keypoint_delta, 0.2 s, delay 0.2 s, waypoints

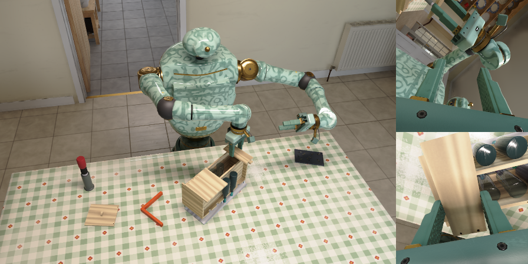R 179 1077 1080, 0 100 0, -69 0 -72, 48. L 387 986 1145, -98 0 -19, 10 -86 -49, 44. Base. Camera 1318, 1 67 74, 100 -1 0

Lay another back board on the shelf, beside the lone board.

R496536496493499493506499508 L499500500500501501500501501 B500500500
